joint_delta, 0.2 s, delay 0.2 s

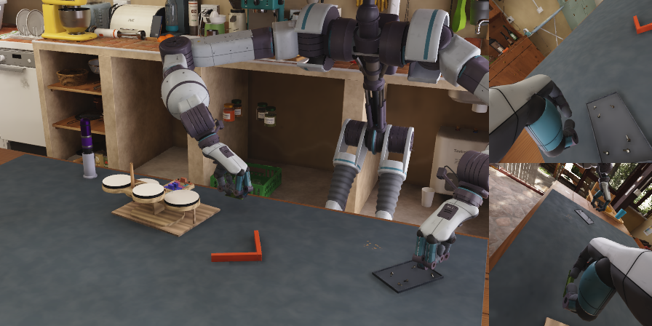R joints 103 65 -92 108 105 -48 -47, 636 -238 826, 0 0 -100, 21 98 0, 2, tips 24 43 133, 27 75 135, 9 55 83. L joints 72 59 -46 96 66 -56 3, 781 362 830, 0 0 -100, -91 42 0, 0, tips 24 -44 134, 27 -72 136, 9 -54 93. Torso joints 421. Base. Camera 2017 472 1547, -84 -41 -37, -44 90 0

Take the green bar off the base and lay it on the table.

R482471479499464541526498t500502499i500499500m500499501 L499500500500500501500500t500500500m500500500 B500500500
